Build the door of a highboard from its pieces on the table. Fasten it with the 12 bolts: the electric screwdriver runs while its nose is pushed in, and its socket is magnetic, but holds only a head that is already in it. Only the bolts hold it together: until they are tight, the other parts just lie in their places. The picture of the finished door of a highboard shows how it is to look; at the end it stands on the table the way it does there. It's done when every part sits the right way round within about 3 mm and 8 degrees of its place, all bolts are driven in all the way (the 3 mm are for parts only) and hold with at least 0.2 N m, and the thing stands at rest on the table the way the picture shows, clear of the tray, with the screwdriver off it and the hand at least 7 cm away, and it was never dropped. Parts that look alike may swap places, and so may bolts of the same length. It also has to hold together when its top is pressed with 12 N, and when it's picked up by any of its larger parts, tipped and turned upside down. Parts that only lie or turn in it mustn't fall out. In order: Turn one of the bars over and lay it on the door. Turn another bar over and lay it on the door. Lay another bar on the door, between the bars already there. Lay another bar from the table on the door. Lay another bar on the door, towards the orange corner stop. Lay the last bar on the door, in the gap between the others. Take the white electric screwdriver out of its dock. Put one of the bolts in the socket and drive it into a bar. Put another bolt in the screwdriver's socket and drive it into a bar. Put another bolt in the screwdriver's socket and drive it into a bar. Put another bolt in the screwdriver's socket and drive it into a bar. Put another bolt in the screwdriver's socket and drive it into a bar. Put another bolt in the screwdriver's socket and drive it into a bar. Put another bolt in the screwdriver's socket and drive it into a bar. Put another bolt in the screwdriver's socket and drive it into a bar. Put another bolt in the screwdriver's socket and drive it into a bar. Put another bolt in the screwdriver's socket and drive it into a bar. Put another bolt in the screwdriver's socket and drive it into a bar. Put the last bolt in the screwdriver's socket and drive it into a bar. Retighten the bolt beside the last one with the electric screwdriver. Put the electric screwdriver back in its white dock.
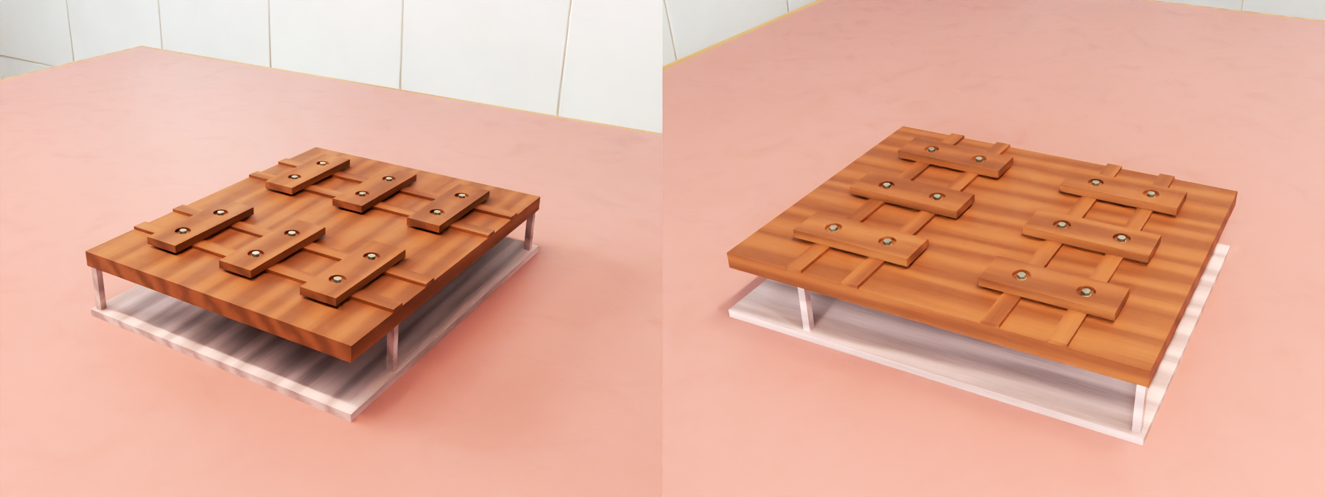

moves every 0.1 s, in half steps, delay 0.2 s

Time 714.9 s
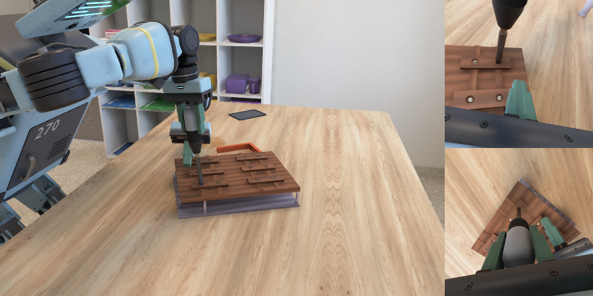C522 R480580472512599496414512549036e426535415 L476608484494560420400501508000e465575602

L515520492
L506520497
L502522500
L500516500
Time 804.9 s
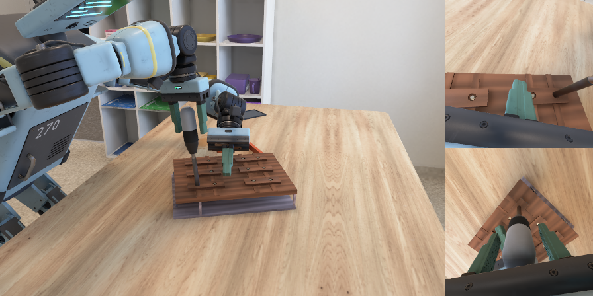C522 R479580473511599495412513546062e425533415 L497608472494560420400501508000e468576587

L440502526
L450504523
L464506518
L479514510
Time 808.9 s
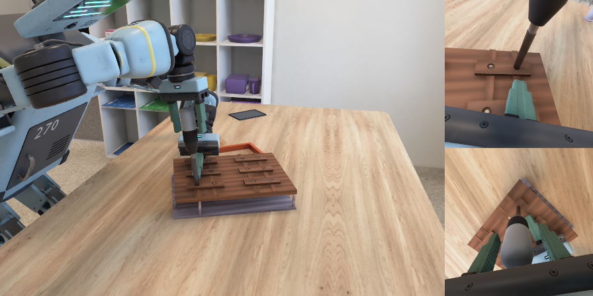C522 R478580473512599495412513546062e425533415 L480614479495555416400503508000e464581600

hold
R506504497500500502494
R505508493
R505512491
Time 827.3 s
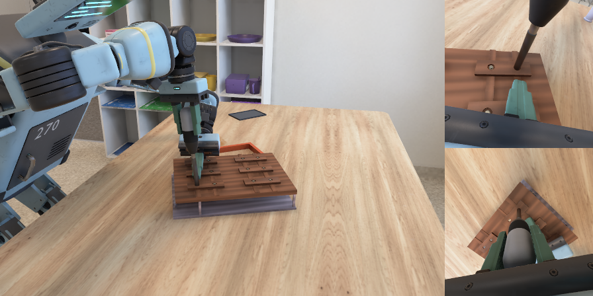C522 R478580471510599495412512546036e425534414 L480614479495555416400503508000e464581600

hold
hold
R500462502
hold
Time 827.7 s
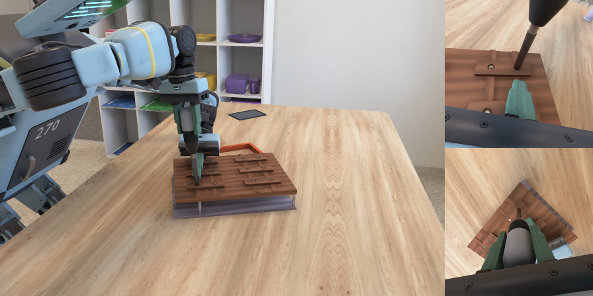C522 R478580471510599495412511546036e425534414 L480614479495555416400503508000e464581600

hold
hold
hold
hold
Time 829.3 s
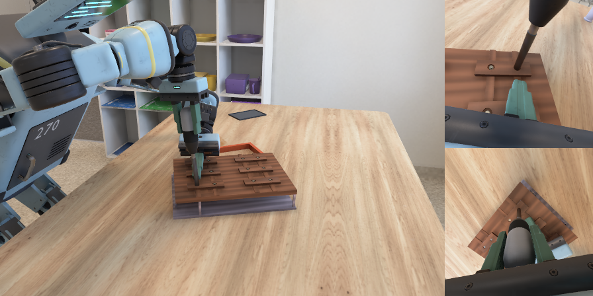C522 R478579471510599495412512546036e425533414 L480614479495555416400503508000e464581600

hold
hold
hold
hold
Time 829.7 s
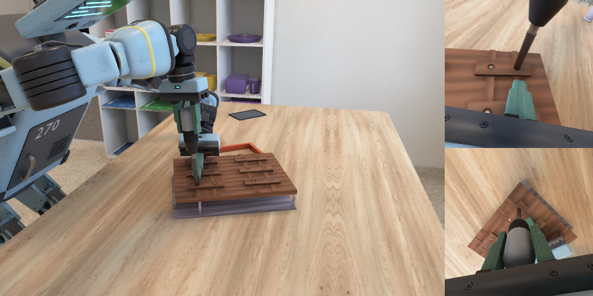C522 R478579471510599495412512546036e425533414 L480614479495554416400503508000e464581600

hold
hold
hold
hold
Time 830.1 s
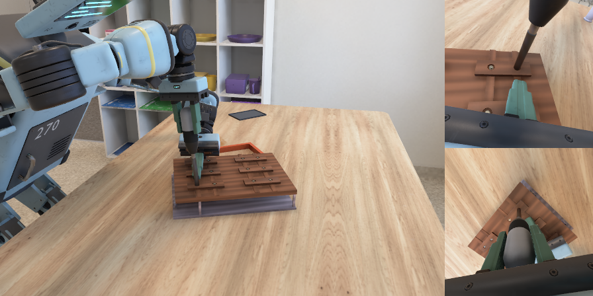C522 R478579471510599495412511546036e425533414 L480614479495554416400503508000e464581600

R502462502
hold
hold
R500462502
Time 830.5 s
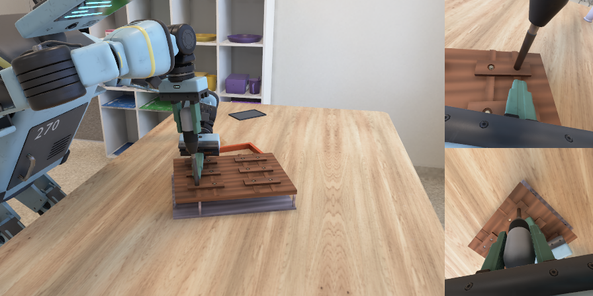C522 R478579471510599495412511546036e425533414 L480614479495555416400503508000e464581600

hold
hold
hold
R500462502
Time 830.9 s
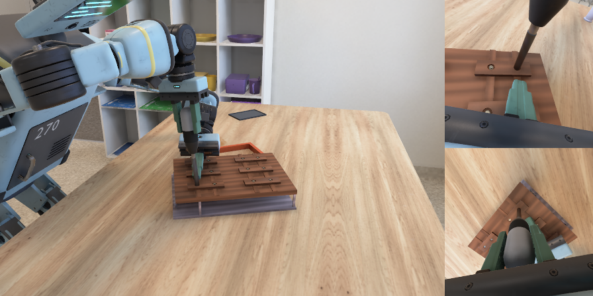C522 R478579471510599495412511546036e425533414 L480614479495554416400503508000e464581600

hold
hold
hold
hold
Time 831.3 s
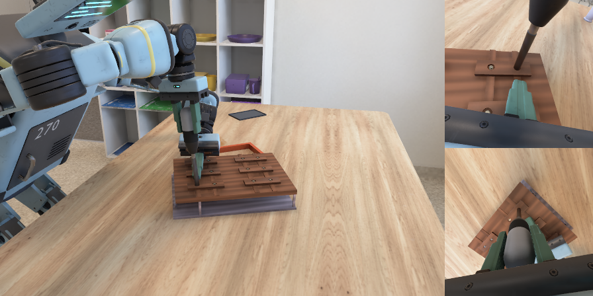C522 R478579471510599495412511546036e425533414 L480614479495554416400503508000e464581600

hold
hold
hold
R500462502
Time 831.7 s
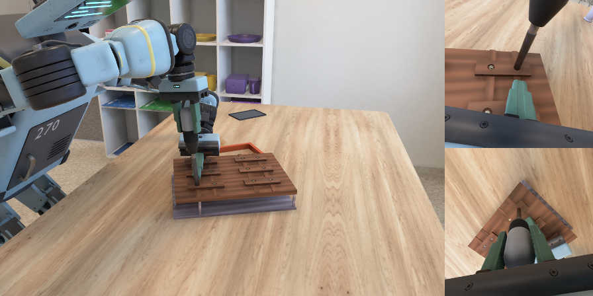C522 R478579471510599495412511546036e424533414 L480614479495555416400503508000e464581600

hold
hold
R500462502
hold
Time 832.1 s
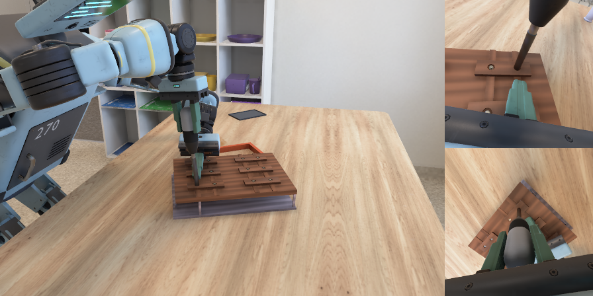C522 R478579471510599495412512546036e424533414 L480614479495555416400503508000e464581600

R500462502
hold
hold
hold
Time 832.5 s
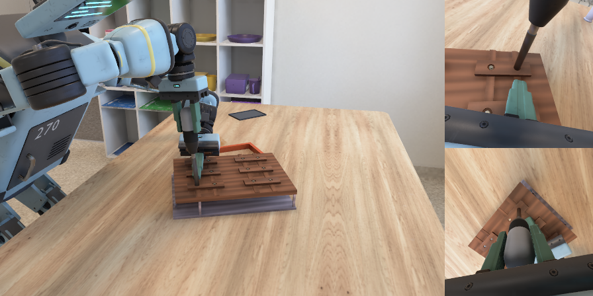C522 R478579471510599495412511546036e425533414 L480614479495554416400503508000e464581600

hold
hold
hold
hold
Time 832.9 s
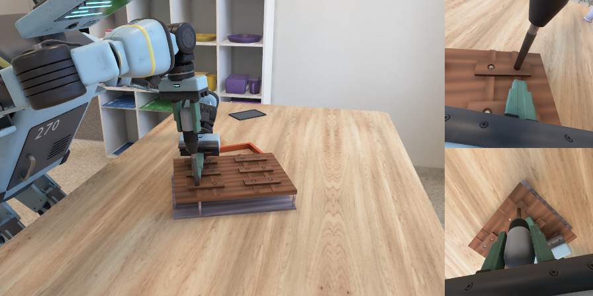C522 R478578471511599495412512546036e425533414 L480614479495554416400503508000e464581600

hold
hold
hold
hold
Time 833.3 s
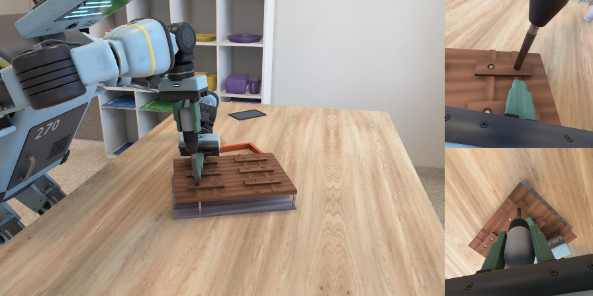C522 R478578471510599495412512546036e424533414 L480614479495554416400503508000e464581600

hold
hold
hold
hold
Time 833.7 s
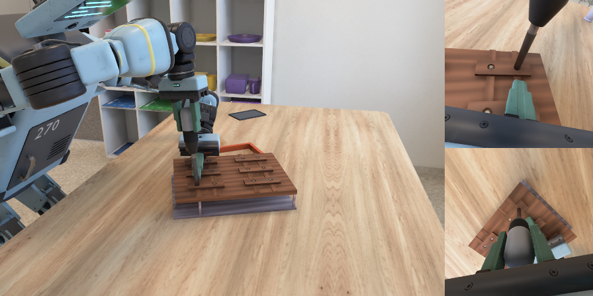C522 R478578471510599495412512546036e424533414 L480614479495554416400503508000e464581600

hold
hold
hold
hold
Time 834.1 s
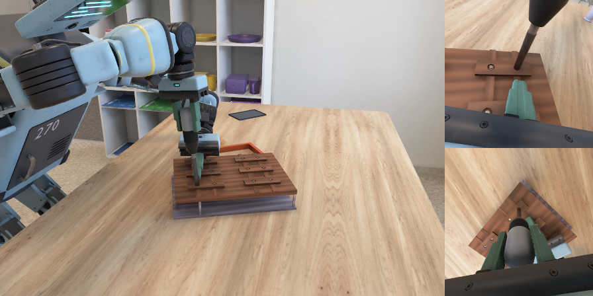C522 R478578471510599495412512546036e424533414 L480614479495554416400503508000e464581600

hold
hold
hold
hold
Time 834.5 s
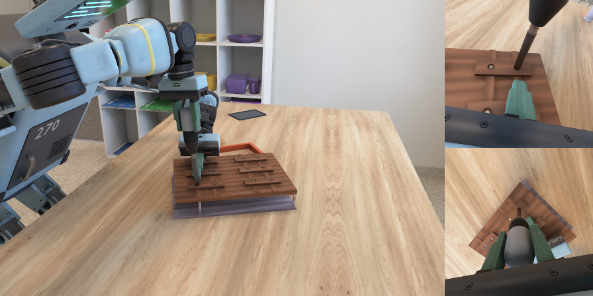C522 R478578471510599495412512546036e424533414 L480614479495555416400503508000e464581600

hold
hold
hold
hold
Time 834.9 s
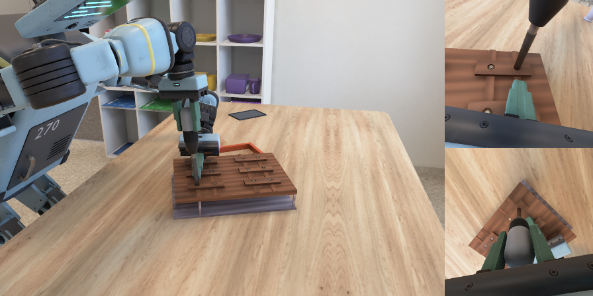C522 R478578471510599495412512546036e424533414 L480614479495555416400503508000e464581600

hold
hold
hold
hold
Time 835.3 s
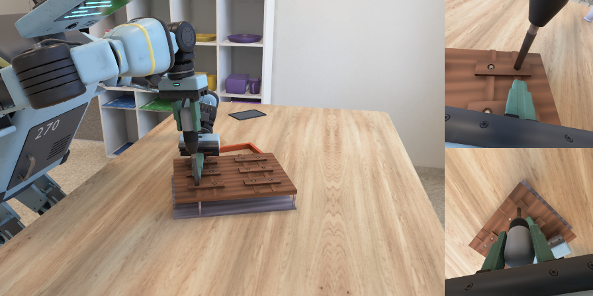C522 R478578471510599495412511546036e424533414 L480614479495555416400503508000e464581600

hold
hold
R502472500
R502476500
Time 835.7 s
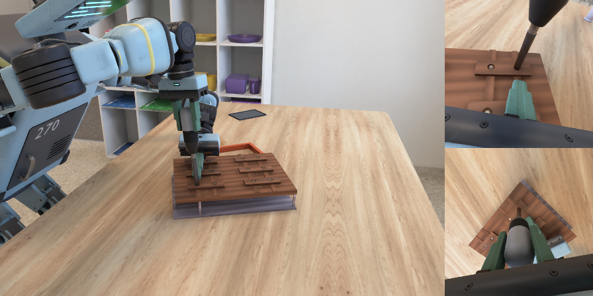C522 R478578471510599495412512546036e424533414 L480614479495555416400503508000e464581600

R502480500
R502484500
R504488498
R504492498
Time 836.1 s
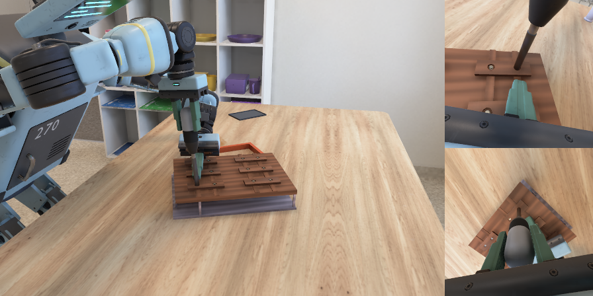C522 R478578471510599495412512546036e424533414 L480614479495555416400503508000e464581599

R504496498
R506498499
hold
hold
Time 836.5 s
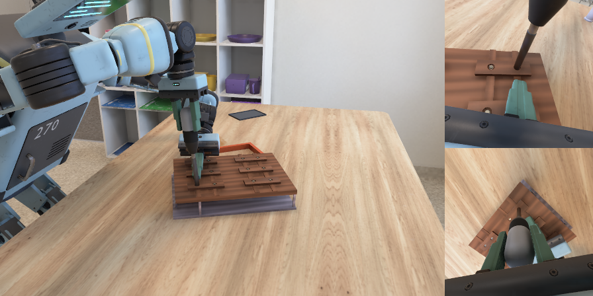C522 R478578471511599495412512546036e425533414 L480614479495555416400503508000e464581599

hold
R506500497
hold
hold
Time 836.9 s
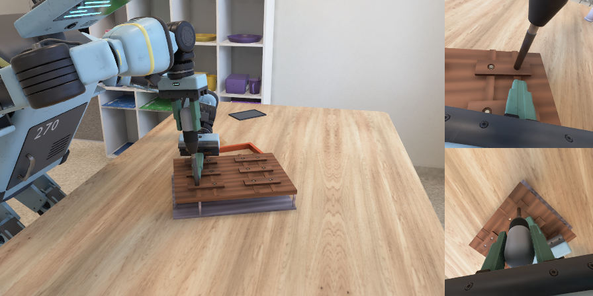C522 R478578471511599495412512546036e425533414 L480614479495555416400503508000e464581599

hold
hold
hold
R506502497498500500527
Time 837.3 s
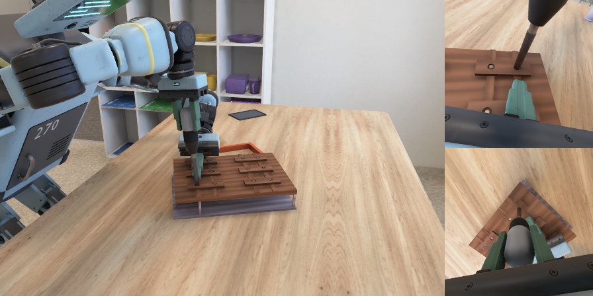C522 R478578471511599495412512546036e425533414 L480614479495555416400503508000e464581599

hold
hold
R502510500
hold
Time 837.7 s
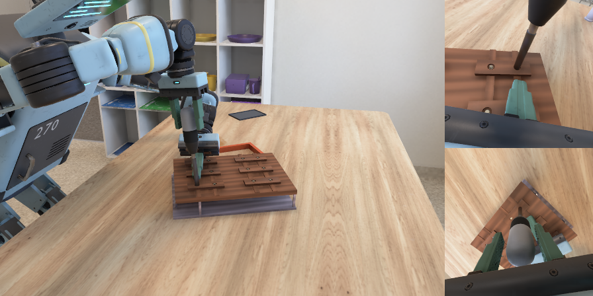C522 R478577471511599494412513546062e425532415 L480614479495555416400503508000e464581599

hold
hold
hold
hold
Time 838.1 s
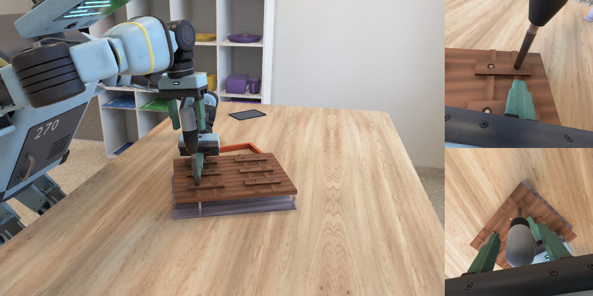C522 R478577471511599494412513546062e425533415 L480614479495555416400503508000e464581599

hold
hold
hold
hold
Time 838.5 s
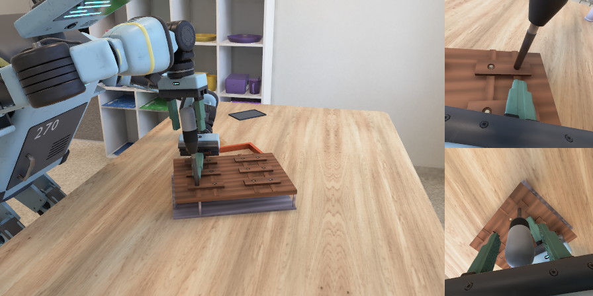C522 R478577471511599494412512546062e425533415 L480614479495555416400503508000e464581599

hold
hold
hold
hold
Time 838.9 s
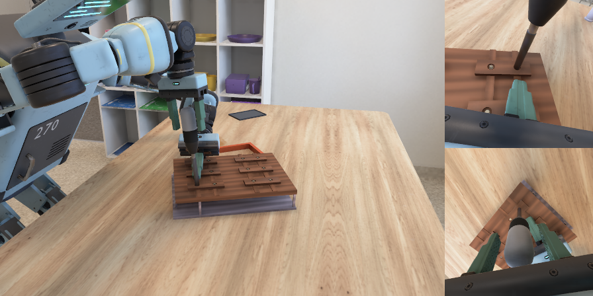C522 R478577471511599494412512546062e425533415 L480614479495555416400503508000e464581599

hold
hold
hold
hold
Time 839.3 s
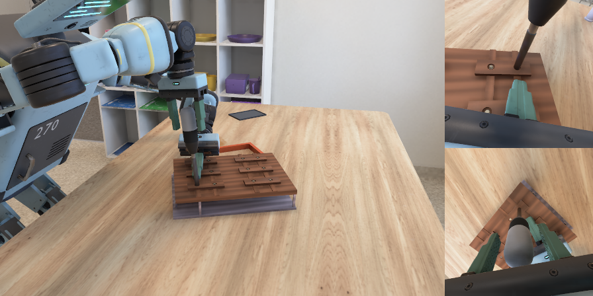C522 R478577471511599494412512546062e425533415 L480614479495555416400503508000e464581599

hold
hold
hold
hold
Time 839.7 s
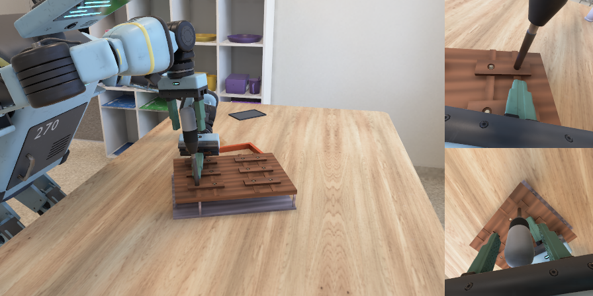C522 R478577471511599494412512546062e425533415 L480614479495555416400503508000e464581599

hold
hold
hold
hold
